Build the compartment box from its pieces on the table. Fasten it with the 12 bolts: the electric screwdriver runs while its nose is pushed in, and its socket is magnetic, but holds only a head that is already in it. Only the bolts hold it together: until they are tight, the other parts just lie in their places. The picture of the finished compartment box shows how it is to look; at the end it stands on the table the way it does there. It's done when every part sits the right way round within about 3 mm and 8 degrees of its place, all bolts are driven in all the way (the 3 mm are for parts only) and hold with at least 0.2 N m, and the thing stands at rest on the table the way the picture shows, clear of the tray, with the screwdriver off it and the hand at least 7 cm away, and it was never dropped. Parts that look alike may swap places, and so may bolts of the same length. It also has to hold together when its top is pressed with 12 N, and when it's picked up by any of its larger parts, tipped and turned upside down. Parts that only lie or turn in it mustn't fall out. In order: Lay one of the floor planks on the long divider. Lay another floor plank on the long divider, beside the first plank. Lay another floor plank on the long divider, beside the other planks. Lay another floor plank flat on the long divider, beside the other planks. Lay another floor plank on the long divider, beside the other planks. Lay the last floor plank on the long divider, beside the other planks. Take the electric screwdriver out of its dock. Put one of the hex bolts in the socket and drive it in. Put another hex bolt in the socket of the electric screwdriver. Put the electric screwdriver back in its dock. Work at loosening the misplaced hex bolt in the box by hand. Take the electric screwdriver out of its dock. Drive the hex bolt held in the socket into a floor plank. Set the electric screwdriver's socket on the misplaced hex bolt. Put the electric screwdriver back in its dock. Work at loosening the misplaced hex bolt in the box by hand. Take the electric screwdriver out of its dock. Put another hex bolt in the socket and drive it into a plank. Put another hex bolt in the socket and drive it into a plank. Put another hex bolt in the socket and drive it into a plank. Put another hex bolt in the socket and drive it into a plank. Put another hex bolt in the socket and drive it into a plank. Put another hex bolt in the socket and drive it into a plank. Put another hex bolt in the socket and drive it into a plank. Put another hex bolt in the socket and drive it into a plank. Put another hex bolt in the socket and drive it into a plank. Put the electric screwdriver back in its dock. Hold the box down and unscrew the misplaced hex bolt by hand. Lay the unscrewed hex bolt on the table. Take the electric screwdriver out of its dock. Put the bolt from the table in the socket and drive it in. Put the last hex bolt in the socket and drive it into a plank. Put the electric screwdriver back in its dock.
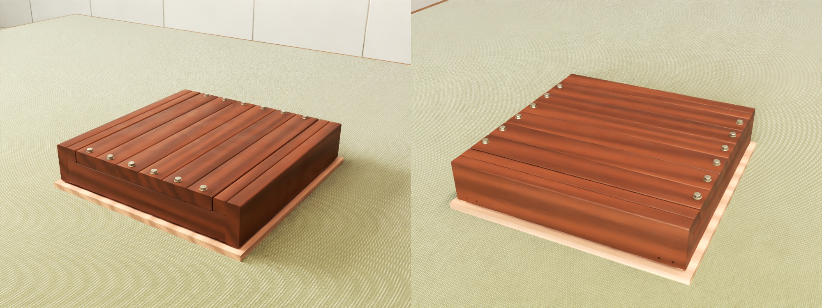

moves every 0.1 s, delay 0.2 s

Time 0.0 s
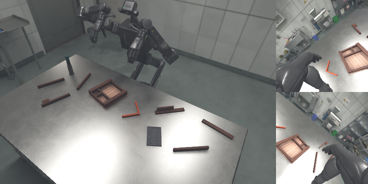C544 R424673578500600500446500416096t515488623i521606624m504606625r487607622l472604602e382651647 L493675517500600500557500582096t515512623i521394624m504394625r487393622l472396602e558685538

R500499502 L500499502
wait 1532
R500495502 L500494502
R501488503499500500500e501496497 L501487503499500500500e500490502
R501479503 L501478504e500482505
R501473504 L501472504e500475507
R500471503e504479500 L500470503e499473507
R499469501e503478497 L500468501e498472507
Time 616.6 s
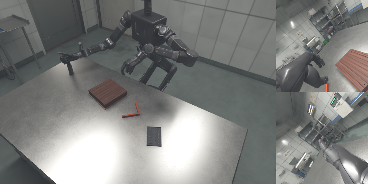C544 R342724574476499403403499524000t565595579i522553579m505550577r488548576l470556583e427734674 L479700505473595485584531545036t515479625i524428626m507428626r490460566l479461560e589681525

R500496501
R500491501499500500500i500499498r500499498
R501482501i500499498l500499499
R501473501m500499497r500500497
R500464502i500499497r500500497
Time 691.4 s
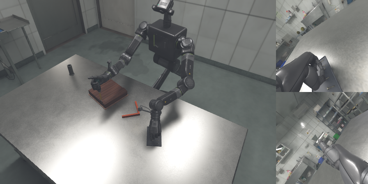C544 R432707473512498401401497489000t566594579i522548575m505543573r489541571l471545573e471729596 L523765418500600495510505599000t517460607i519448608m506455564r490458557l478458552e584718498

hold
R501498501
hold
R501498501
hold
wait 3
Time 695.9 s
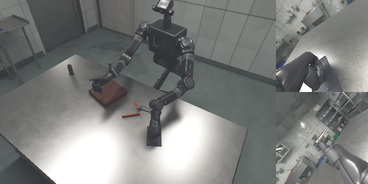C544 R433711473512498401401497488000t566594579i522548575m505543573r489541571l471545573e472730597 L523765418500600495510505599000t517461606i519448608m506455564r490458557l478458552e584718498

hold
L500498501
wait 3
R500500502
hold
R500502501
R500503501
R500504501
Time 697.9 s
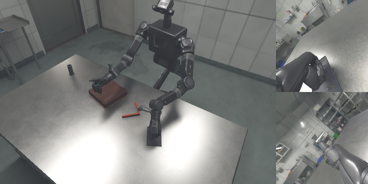C544 R433712473512499401401497488000t566594579i522548575m505543573r489540571l471545573e475731596 L523765418500600495510505599000t517461606i519448608m506455564r490458557l478458552e584718498

hold
R500505502
hold
hold
hold
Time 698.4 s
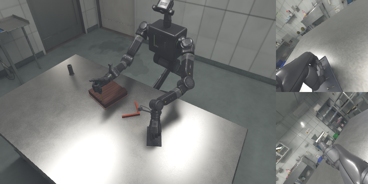C544 R434712473512500401401497488000t567594579i522548575m505543573r489540571l471545573e475732595 L523765418500600495510505599000t517461606i519448608m506455564r490458557l478458552e584718498

R499505503
hold
hold
hold
hold
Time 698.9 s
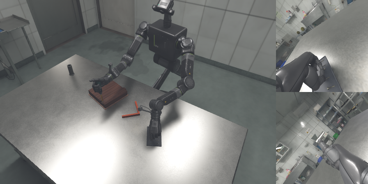C544 R434712473512500401401497488000t567594579i522548575m505543573r489540571l471545573e475732596 L523765418500600495510505599000t517461606i519448608m506455564r490458557l478458552e584718498

R499506502
hold
hold
hold
hold
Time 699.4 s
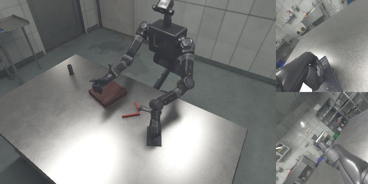C544 R434712473512500401401497488000t567594579i522548575m505543573r489540571l471545573e475732595 L523765418500600495510505599000t517461606i519448608m506455564r490458557l478458552e584718498

hold
hold
hold
Rr499501496
hold
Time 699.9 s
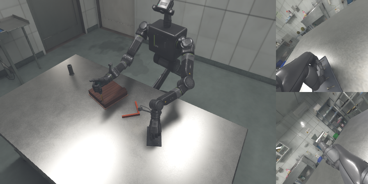C544 R434713473512500401401497488000t567594579i522548575m505542573r489540571l471545573e475731595 L523765418500600495510505599000t517461606i519448608m506455564r490458557l478458552e584718498

hold
Rr500501496
hold
hold
hold
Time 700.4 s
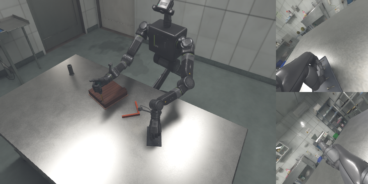C544 R434713473512500401401497488000t567594579i522548575m505542573r488540570l471545573e475731595 L523765418500600495510505599000t517461606i519448608m506455564r490458557l478458552e584718498

R499505503
Rm500501496
hold
hold
hold
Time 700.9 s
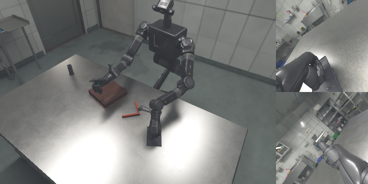C544 R433713473512500401401497488000t567594579i522548575m505542572r489540570l471545573e475731596 L523765418500600495510505599000t517461606i519448608m506455564r490458557l478458552e584718498

hold
hold
hold
hold
hold
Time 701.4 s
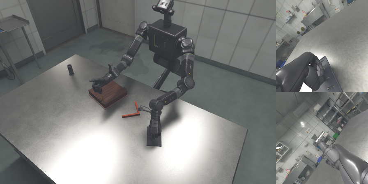C544 R433713473512500401401497488000t567594579i522548575m505542572r489540570l471545573e475731596 L523765418500600495510505599000t517461606i519448608m506455564r490458557l478458552e584718498

hold
hold
Rm500501495
hold
hold
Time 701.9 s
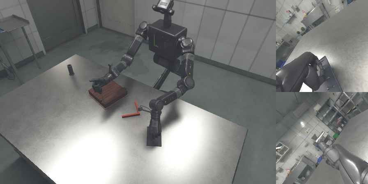C544 R433713473512500401401497488000t567594579i522548575m505542572r489540570l471545573e475732596 L523765418500600495510505599000t517461606i519448608m506455564r490458557l478458552e584718498

hold
hold
hold
hold
hold
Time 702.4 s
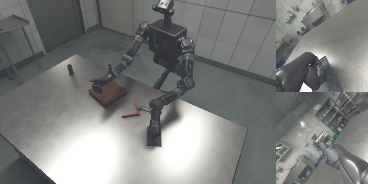C544 R433713473512500401401497488000t567594579i522548575m505542572r489539570l471545573e475732596 L523765418500600495510505599000t517461606i519448608m506455564r490458557l478458552e584718498

hold
hold
hold
R499503502
R499499502e500500501
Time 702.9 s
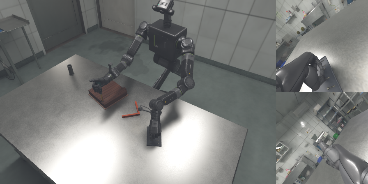C544 R433713473512500401401497488000t567594579i522548575m505542572r489539570l471545573e475731596 L523765418500600495510505599000t517461606i519448608m506455564r490458557l478458552e584718498

R499495503e496498502
R499491503e495497502
R500488503
R501483503e495494500
R501484503
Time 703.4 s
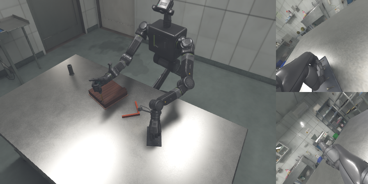C544 R433711473511500401401498489000t567594579i522548575m505542572r489539570l471545573e473730596 L522765418500600495510505599000t517461606i519448608m506455564r490458557l478458552e584718498

R500487503499500500500
R499493502
hold
hold
hold
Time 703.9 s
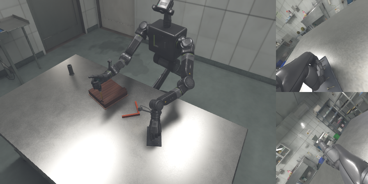C544 R433705474511498401401498489000t567594579i522548575m505542572r489539570l471545573e471729597 L523765418500600495510505599000t517461606i519448608m506455564r490458557l478458552e584718498

R501498502
hold
hold
hold
hold
R500498501501500500500
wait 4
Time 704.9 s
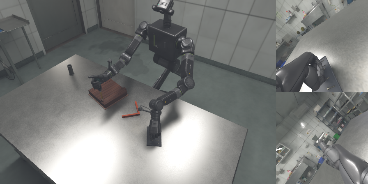C544 R433705473512498401401498489000t567594579i522548575m505542572r489539570l471545573e471728596 L523765418500600495510505599000t517461606i519448608m506455564r490458557l478458552e584718498

R500498502
R501498504499500501500
R502498505497500502500
R502499506497500503500
R502500505497500502500
R501500504498500501500e502503501
R501502502499500501500e499500501
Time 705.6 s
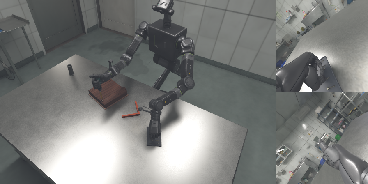C544 R433705475512496401401495489000t567594579i522548575m505542572r489539570l471545573e472731597 L523765418500600495510505599000t517461606i519448608m506455564r490458557l478458552e584718498

hold
R500500501e497498500
hold
hold
hold
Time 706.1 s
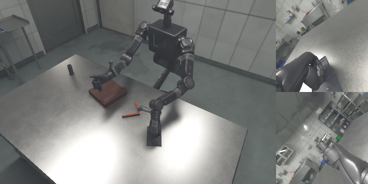C544 R434706475512493401401493489000t567594579i522548575m505542572r489539570l471545573e473732598 L523765418500600495510505599000t517461606i519448608m506455564r490458557l478458552e584718498

R500499502
hold
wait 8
R500499502
R500500502
R500502502
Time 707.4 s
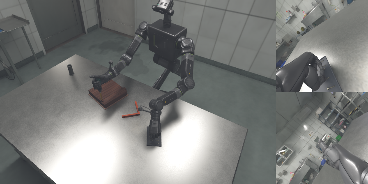C544 R433707475512493401401493489000t567594579i522548575m505542572r489539570l471545573e472732598 L523765418500600495510505599000t517461606i519448608m506455564r490458557l478458552e584718498

R500502501
Lt501497498
hold
hold
hold
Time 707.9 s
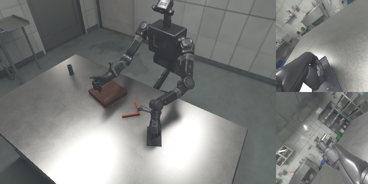C544 R433708475512493401401493489000t567594579i522548575m505542572r489539570l471545573e473732598 L523765418500600495510505599000t517461606i519448608m506455564r490458557l478458552e584718498

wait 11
R500499502
R500500502
R500501502
R501501502
hold
R501500502 Lt500497499
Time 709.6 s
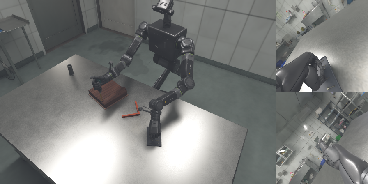C544 R433709475512493401401493489000t567594579i522548575m505542572r489539570l471545573e473733598 L523765418500600495510505599000t518461606i519448608m506455564r490458557l478458552e584718498

hold
R500500502
hold
R500500502 Lt500496499
R501500502
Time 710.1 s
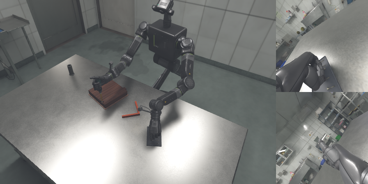C544 R433709476512493401401493489000t567594579i522548575m505542572r489539570l471545573e474733598 L523765418500600495510505599000t518461606i519448608m506455564r490458557l478458552e584718498

R501500501
R501500501e499497499
R500500501e497497500 Lt500497498
R500500501
R500501501
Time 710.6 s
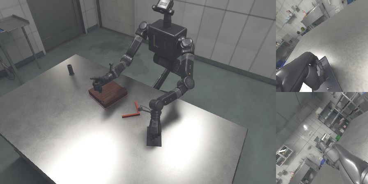C544 R434710476512493401401493489000t567594579i522548575m505542572r489539570l471545573e474733598 L523765418500600495510505599000t518460607i519448608m506455564r490458557l478458552e584718498

hold
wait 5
R500502501
R500503501
R500504501
hold
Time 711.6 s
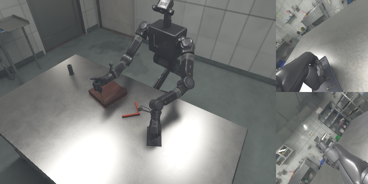C544 R434710475512494401401493489000t567594579i522548575m505542572r489539570l471545573e474733598 L523765418500600495510505599000t518461607i519448608m506455564r490458557l478458552e584718498

R499503502
R499503502
hold
hold
Rr500501496e517506494
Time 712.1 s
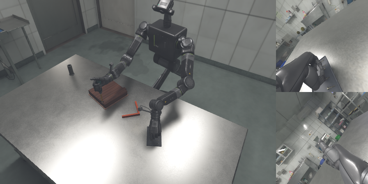C544 R434711475512495401401493489000t567594579i522548575m505542572r489539570l471545573e474733598 L523765418500600495510505599000t518461607i519448608m506455564r490458557l478458552e584718498

R500502502
R500504502
hold
hold
R499504502
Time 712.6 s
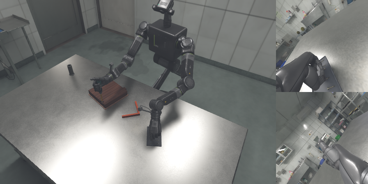C544 R434712475512495401401492489000t567594579i522548575m505542572r489539570l471545573e477734597 L523765418500600495510505599000t518461607i519448608m506455564r490458557l478458552e584718498

hold
hold
hold
R500504503
hold
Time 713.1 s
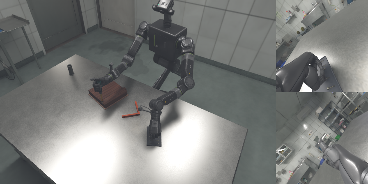C544 R434712475512495401401492489000t567594579i522548575m505542572r489539570l471545573e477734597 L523765418500600495510505599000t518461607i519448608m506455564r490458557l478458552e584718498

hold
R499504502
hold
hold
hold
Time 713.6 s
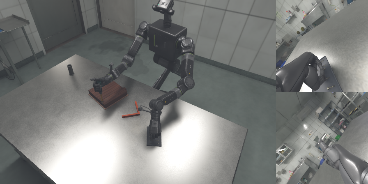C544 R434712475512495401401492488000t567594579i522548575m505542572r489539570l471545573e477734597 L523765418500600495510505599000t518461607i519448608m506455564r490458557l478458552e584718498

R499504502
hold
R499504503
R499504503
hold
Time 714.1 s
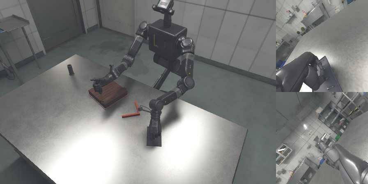C544 R434713475512495401401492488000t567594579i522548575m505542572r489539570l471545573e477734597 L523765418500600495510505599000t518461607i519448608m506455564r490458557l478458552e584718498

hold
R499504503
R499505503
hold
hold
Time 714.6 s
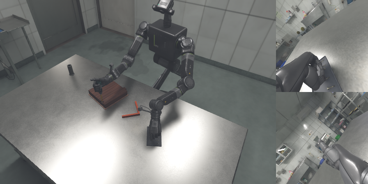C544 R434713475512495401401492488000t567594579i522548575m505542572r489539570l471545573e477734597 L523765418500600495510505599000t518461607i519448608m506455564r490458557l478458552e584718498

hold
hold
hold
R499505502
hold
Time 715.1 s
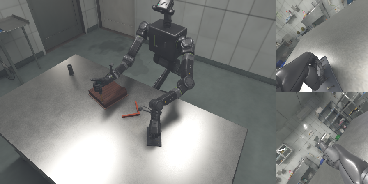C544 R434713475512495401401492488000t567594579i522548575m505542572r489539570l471545573e477734597 L523765418500600495510505599000t518461607i519448608m506455564r490458557l478458552e584718498

hold
hold
hold
hold
hold
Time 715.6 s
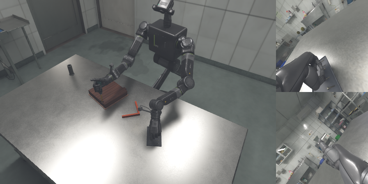C544 R434713475512496401401492488000t567594579i522548575m505542572r489539570l471545573e477734597 L523765418500600495510505599000t518461607i519448608m506455564r490458557l478458552e584718498

hold
hold
R499504503
hold
R499504503
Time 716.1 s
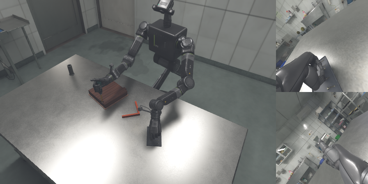C544 R434713475512496401401492488000t567594579i522548575m505542572r489539570l471545573e478734597 L523765418500600495510505599000t518461607i519448608m506455564r490458557l478458552e584718498

R499505503
hold
hold
hold
hold
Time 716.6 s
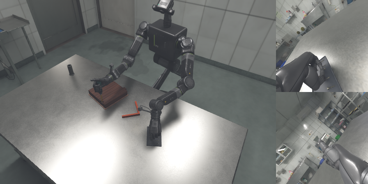C544 R434713475512495401401492488000t567594579i522548575m505542572r489539570l471545573e478734597 L523765418500600495510505599000t518461607i519448608m506455564r490458557l478458552e584718498

hold
R499505503
hold
hold
hold
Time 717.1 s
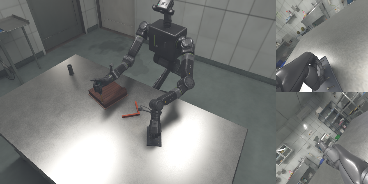C544 R434714475512495401401492488000t567594579i522548575m505542572r489539570l471545573e478734597 L523765418500600495510505599000t518461607i519448608m506455564r490458557l478458552e584718498

hold
Lt500496498
R499505502
hold
hold
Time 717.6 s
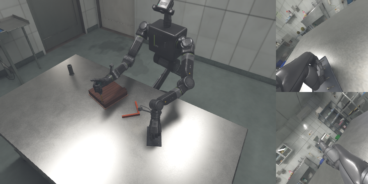C544 R434714475512495401401492488000t567594579i522548575m505542572r489539570l471545573e478735597 L523765418500600495510505599000t518461607i519448608m506455564r490458557l478458552e584718498

hold
hold
hold
hold
hold
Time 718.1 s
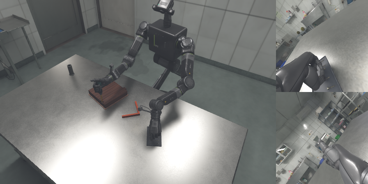C544 R434714475512496401401492488000t567594579i522548575m505542572r489539570l471545573e478734597 L523765418500600495510505599000t518461607i519448608m506455564r490458557l478458552e584718498

Ri500499497m500502495
Rm500502495r500501496
hold
hold
hold
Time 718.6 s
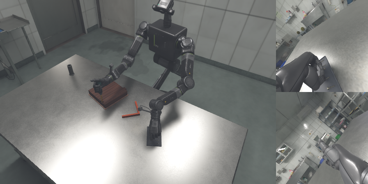C544 R434714475513496401401492487000t567594579i522547575m505540572r489538570l471545572e477734597 L523765418500600495510505599000t518461607i519448608m506455564r490458557l478458552e584718498

hold
hold
hold
R500504503
hold
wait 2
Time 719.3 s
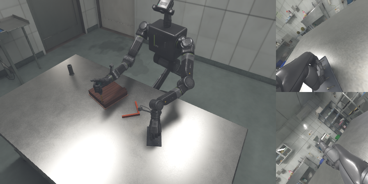C544 R434714475512496401401492488000t567594579i522547575m505541572r489538570l471545572e478734597 L523765418500600495510505599000t518461607i519448608m506455564r490458557l478458552e584718498

R499505503
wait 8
Li501504498
hold
hold
hold
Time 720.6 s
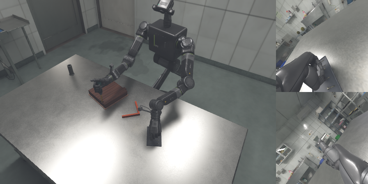C544 R434714475512496401401492488000t567594579i522547575m505541572r489538570l471545572e478735597 L523765418500600495510505599000t518461607i519448608m506455564r490458557l478458552e584718498

hold
hold
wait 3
Li500503498
hold
hold
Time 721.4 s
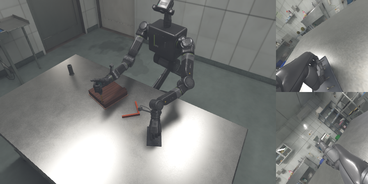C544 R434714475512496401401492488000t567594579i522547575m505541572r489538570l471545572e478735597 L523765418500600495510505599000t518461607i519448608m506455564r490458557l478458552e584718498

hold
hold
hold
hold
hold
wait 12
